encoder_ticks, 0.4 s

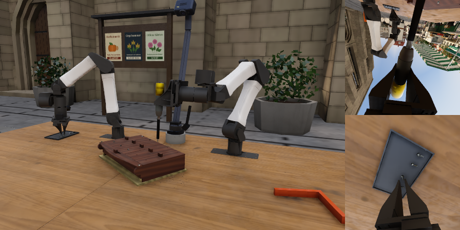R joints -61 5 122 52 90 -99, 161 -575 25, 2 -2 -100, -61 79 -3, 12. L joints 33 -31 151 -34 38 0, 245 20 229, 8 -100 4, 100 8 4, 29. Camera 1119 433 368, -91 -37 -19, -38 93 1
1350,2108,3432,2634,3070,920,12,2422,1699,3764,1664,2476,2054,29

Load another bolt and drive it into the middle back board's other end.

1350,2112,3432,2632,3070,920,12,2422,1699,3763,1664,2476,2054,24
